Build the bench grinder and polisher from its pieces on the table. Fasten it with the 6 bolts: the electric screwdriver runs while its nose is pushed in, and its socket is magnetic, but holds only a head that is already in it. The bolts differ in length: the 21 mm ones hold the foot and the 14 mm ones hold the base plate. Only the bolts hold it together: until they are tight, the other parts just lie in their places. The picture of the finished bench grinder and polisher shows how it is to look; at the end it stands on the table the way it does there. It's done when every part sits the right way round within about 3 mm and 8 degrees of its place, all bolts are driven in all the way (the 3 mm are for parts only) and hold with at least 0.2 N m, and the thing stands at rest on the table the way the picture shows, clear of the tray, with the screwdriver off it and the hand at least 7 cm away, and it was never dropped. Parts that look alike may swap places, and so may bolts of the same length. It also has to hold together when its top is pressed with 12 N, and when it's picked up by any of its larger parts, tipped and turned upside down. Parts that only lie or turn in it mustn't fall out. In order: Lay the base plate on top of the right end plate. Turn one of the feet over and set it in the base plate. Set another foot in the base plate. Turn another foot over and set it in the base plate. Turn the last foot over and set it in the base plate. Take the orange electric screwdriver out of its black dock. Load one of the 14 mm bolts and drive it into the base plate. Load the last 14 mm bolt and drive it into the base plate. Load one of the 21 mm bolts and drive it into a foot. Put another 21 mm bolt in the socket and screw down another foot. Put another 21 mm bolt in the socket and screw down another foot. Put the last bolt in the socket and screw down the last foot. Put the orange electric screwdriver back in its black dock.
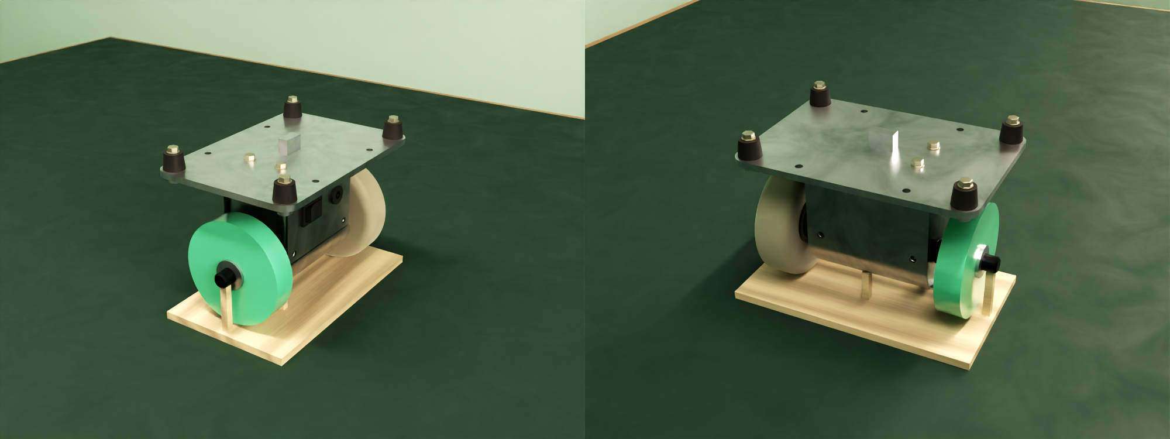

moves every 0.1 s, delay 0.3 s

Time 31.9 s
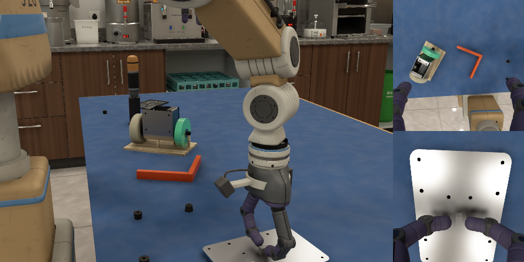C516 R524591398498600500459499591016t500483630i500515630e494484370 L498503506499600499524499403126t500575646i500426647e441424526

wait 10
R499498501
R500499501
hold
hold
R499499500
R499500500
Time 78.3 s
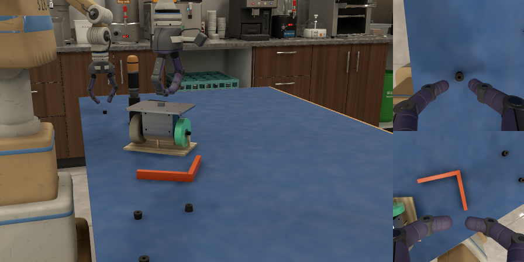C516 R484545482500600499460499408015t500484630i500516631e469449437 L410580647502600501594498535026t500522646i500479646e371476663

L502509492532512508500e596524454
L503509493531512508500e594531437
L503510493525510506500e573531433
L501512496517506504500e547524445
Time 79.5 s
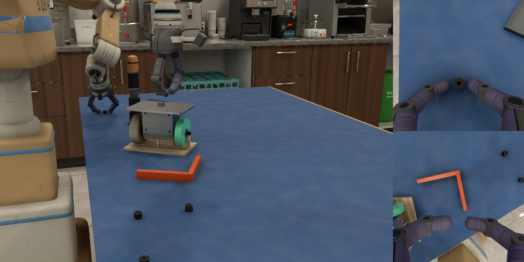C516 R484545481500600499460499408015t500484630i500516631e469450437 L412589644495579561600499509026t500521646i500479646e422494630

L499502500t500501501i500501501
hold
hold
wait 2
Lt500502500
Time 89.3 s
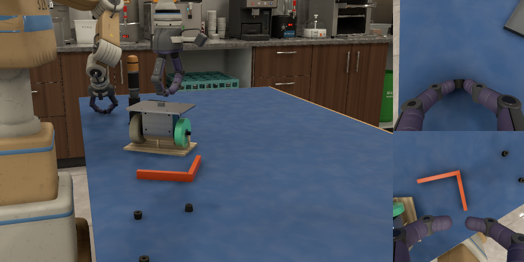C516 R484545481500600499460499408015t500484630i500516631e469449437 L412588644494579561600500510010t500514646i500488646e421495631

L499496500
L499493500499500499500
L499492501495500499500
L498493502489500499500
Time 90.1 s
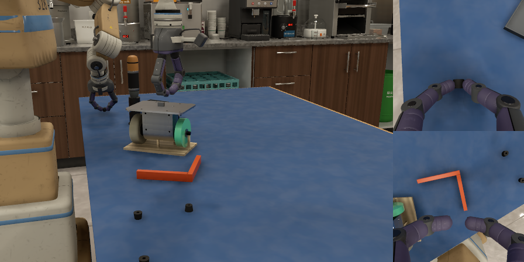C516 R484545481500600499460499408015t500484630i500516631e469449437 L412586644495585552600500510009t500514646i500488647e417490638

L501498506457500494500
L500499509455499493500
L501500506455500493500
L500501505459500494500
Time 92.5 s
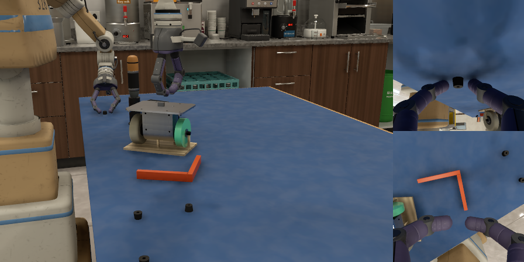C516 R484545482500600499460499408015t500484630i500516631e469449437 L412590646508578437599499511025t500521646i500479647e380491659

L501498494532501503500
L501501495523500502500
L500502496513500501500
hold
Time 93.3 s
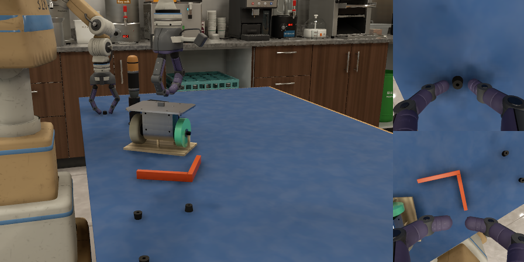C516 R484545482500600499460499408015t500484630i500516631e470449437 L412589644502600500599498511025t500521646i500479646e375483662

hold
Li500499501
hold
L499499500i500498501
L499499501
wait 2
L499500500t500499500i500500501
Lt500495500i500505500
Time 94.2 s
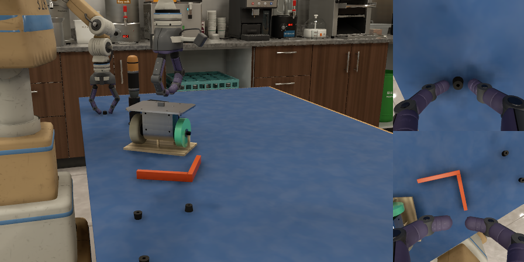C516 R484545482500600499460499408015t500484630i500516631e470449437 L412589644502600500599498510025t500521646i500480647e375483662

hold
Lt500495500i500505500
Lt500495500i500506500
Lt500495500
Lt500495500i500506500
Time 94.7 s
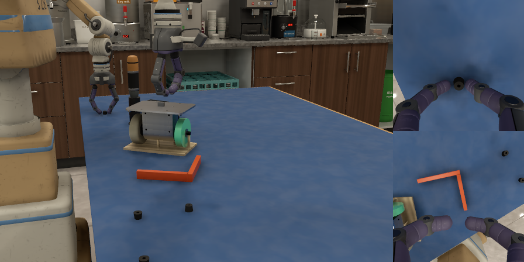C516 R484545482500600499460499408015t500484630i500516631e470449437 L412589644501600500599499510018t500517646i500482647e375483662

Lt500499500i500503500
Lt500497499i500506498
Lt500497498
Lt500496498i500507497
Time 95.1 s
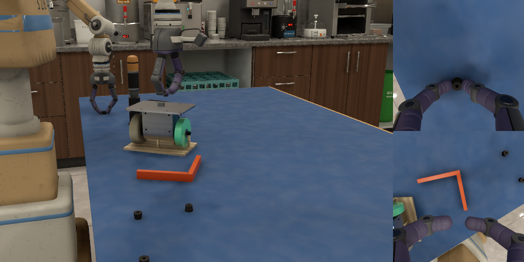C516 R484545482500600499460499408015t500484630i500516631e470449437 L412589645501600500599499510012t500512647i500484647e375483662

Li500507498
hold
hold
hold
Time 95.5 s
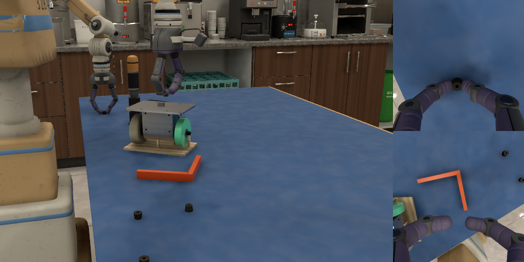C516 R484545482500600499460499408015t500484630i500516631e470449437 L412589645501600500599499510011t500512646i500485647e375483662

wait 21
L500499499
L500497499
L500492499
L501483499
L504472496
L510463491
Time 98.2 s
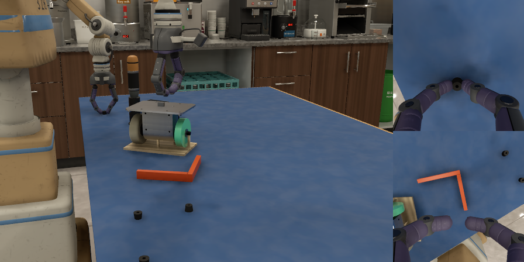C516 R484545482500600499460499408015t500484630i500516631e470449437 L412589645501600500599499510010t500512646i500485647e375483662

L514457488
L517452486e515480499
L519451486
L521450485e523473495
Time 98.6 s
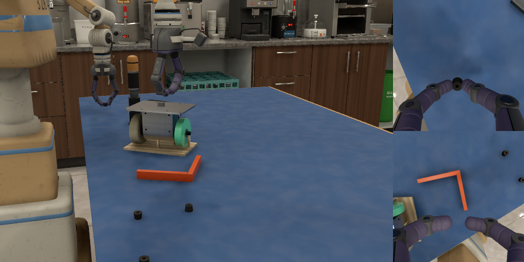C516 R484545482500600499460499408015t500484630i500516631e469449437 L414579643502600499599498510010t500512646i500485647e374479662

L521451485e525466492
L522450485e525459488
L522450486e522456485
L522450486e519456482
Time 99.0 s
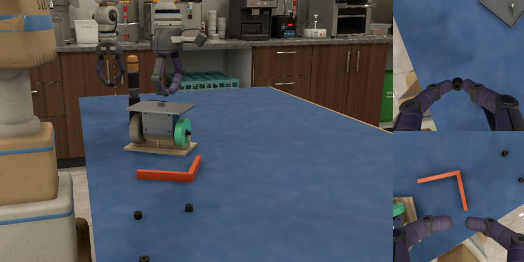C516 R484545482500600499460499408015t500484630i500516631e470449437 L422559638502600500599498510010t500512646i500485647e379470662

L523450485e519458479
L523454483e519462477
L524462477e522466473
L524476467
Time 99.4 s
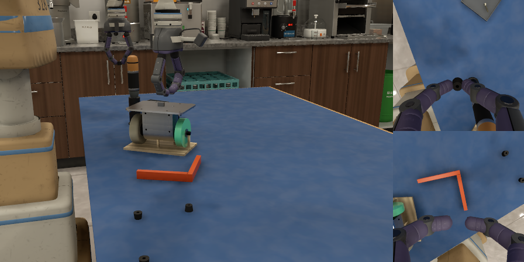C516 R484545482500600499460499408015t500484630i500516631e469449437 L432538632502600500599498510010t500512646i500485647e387452656

L524489459
L526496453
L525499452e537495466
L524500451
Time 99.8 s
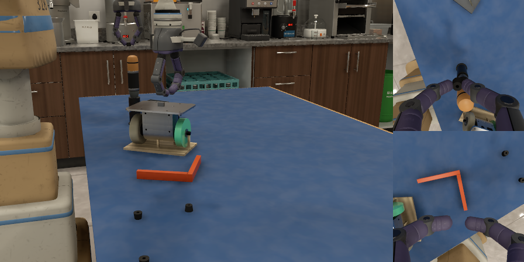C516 R484545482500600499460499408015t500484630i500516631e469450437 L442523623502600500599498510010t500512646i500485647e396438646

L522502452
L517510455
L510519458
L504527460
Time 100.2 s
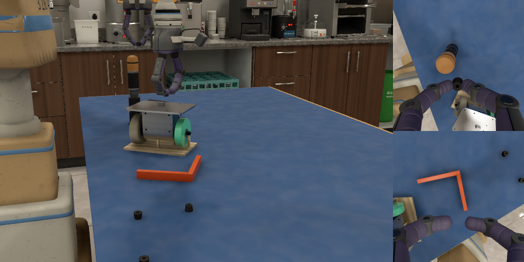C516 R484545482500600499460499408015t500484630i500516631e469449437 L454523602501600500599499510010t500512646i500485647e411436632

L501531461
L500534461
L501535461
L503535461
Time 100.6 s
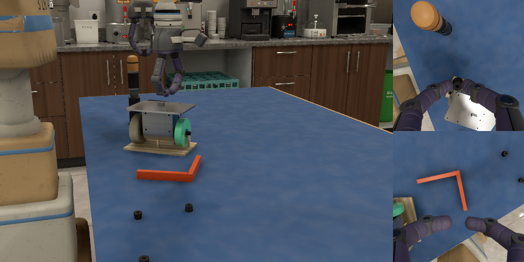C516 R484545481500600499460499408015t500484630i500516631e469449437 L460530584501600500599499510010t500512646i500485647e423441618

L503534465
L501528476
L498520487
L497511496
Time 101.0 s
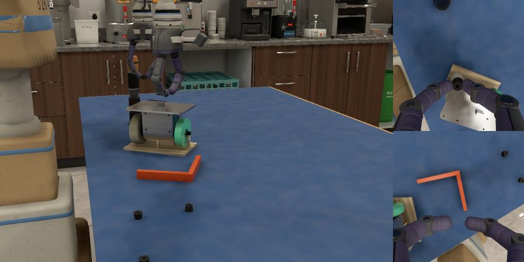C516 R484545481500600499460499408015t500484630i500516631e469449437 L460544569501600500599499510010t500512646i500486647e433452605

hold
L499500501
hold
hold
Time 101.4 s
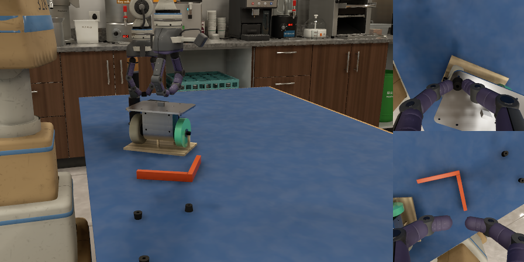C516 R484545481500600499460499408015t500484630i500516631e469449437 L461555559501600500599499510010t500512646i500486647e436459598

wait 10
L499500501
L499502501
L499506501
L499508501
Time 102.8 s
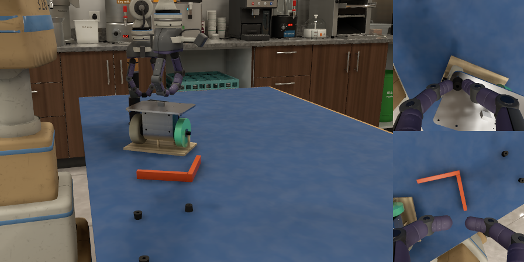C516 R484545481500600499460499408015t500484630i500516631e469449437 L461556559502600500599499510010t500512646i500486647e436459598

L499506501
hold
hold
hold
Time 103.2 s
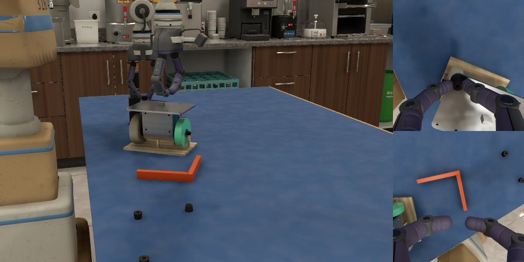C516 R484545481500600499460499408015t500484630i500516631e469449437 L461558560501600499599499510010t500512646i500486647e436461598

hold
hold
hold
hold
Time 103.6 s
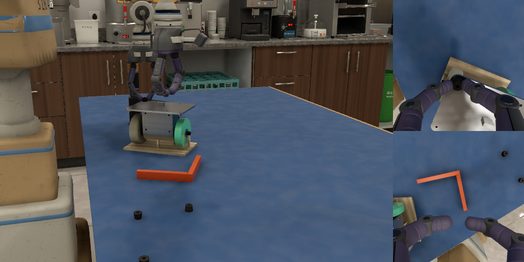C516 R484545481500600499460499408015t500484630i500516631e469449437 L462559560501600500599499510010t500512646i500486647e436461598

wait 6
Lt500497499i500505498
Lt500499500i500502500
Lt500501500i500499500
Lt500503500i500497500
Lt500505500i500495500
Lt500508500i500493500
Li500496500
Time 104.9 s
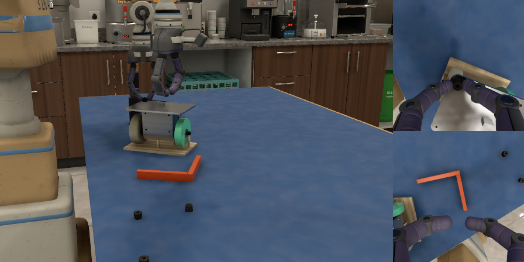C516 R484545481500600499460499408015t500484630i500516631e469449437 L462559560501600500599499510011t500513646i500485647e436461598

hold
hold
hold
hold
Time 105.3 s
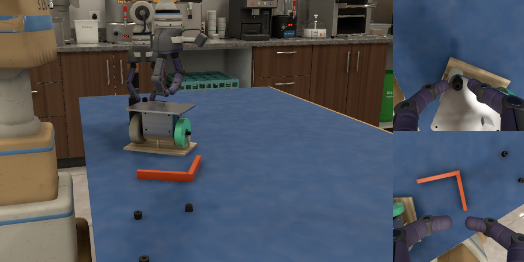C516 R484545481500600499460499408015t500484630i500516631e469449437 L462559560501600500599499510026t500521646i500479647e436461598

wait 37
Rt500499501i500501501
Rt500490509i500509509
Rt500473516i500529517
Rt500455515i500546515
Rt500457507i500543507
hold
Rt500485498i500516498
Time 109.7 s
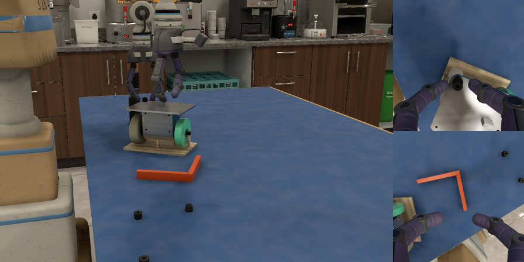C516 R484545481500600499460499408037t500473640i500526640e469449437 L462559560502600500599499510026t500522646i500479647e436461598

hold
hold
hold
hold
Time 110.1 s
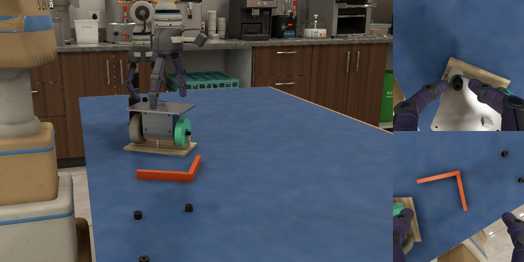C516 R484545481500600499460499408126t500428647i500572647e469449437 L462559560502600500599499510026t500522646i500479647e436461598

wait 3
R499500499t500503501i500496501
R499502497500501499500t500507502i500489503 L498496501
R502509489500503499500t500513504i500480505 L498490501
R505518477500504500500t500521505i500467505 L497483501
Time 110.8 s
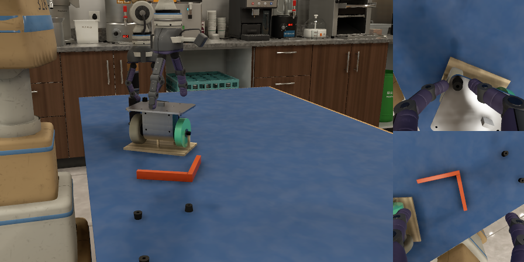C516 R484545481500600499460499408126t500426646i500574647e469449437 L462559560502600500599499510026t500522646i500479647e436461598

R508527467500506500500t500518503i500472503e498524476 L497473505
R510530462500507500500t500518500i500473499 L496463510
R510532460500507500500t500507498i500490498e494529473 L495455516
R510531461500507499500t500514497i500478492e493531474 L493451520
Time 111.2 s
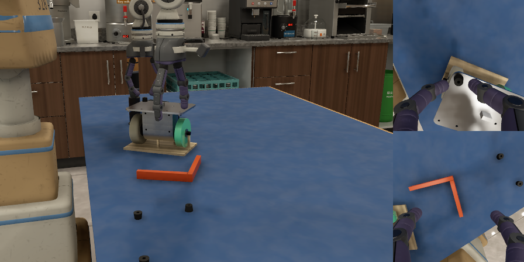C516 R486551474500600499456499410088t500444651i500548652e469453432 L461554560502600499599498510026t500522646i500479647e436459599

R508531461500507499500t500529490i500474486 L491455524
R507532461499507499500t500533489i500471485e491526481 L489462530
R506533462499507499500t500526492i500482492 L488475539e479484531
R507529466500506499500t500508499i500498501e492522488 L488487548
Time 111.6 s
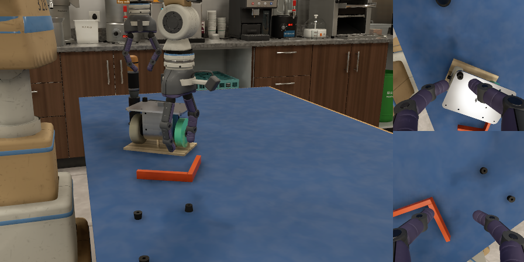C516 R491565458500600500446500416045t500461649i500523648e467465421 L459535567502600499599498510026t500522646i500479647e431447606

R506520474500505499500t500490506i500518510 L487494554
R502511485i500518508 L484500555
R501502495500501499500 L484498554
R500499499 L484498553
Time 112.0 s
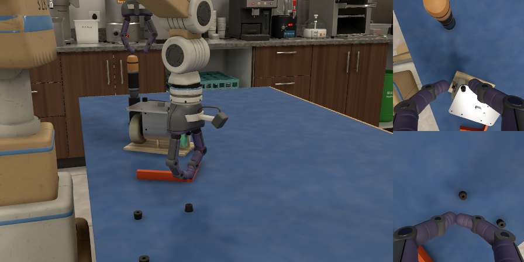C516 R494579442499600499439499421000t500489642i500504640e463474414 L455527584502600499599498510026t500522646i500479647e422439620

L484499551
L485500550
L486508546
L487521539e483514518
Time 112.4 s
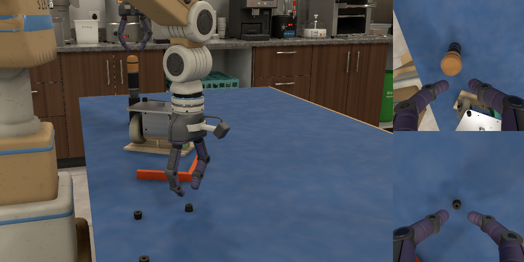C516 R495581439500600499437499422026t500479646i500521646e462476413 L449527607502600499599498510026t500522646i500479647e410440637

L489531532
L492535525
L494530517
L495517509
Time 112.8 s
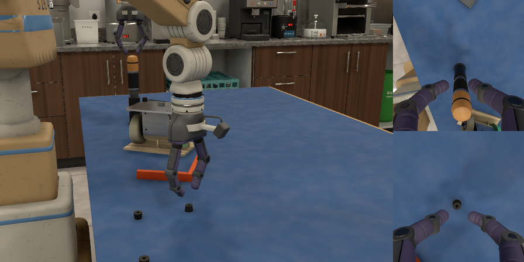C516 R495581439500600499437499422026t500478646i500521646e462476412 L443533625501600499599499510026t500522646i500479647e399445648

L497506503
hold
L499499500
hold
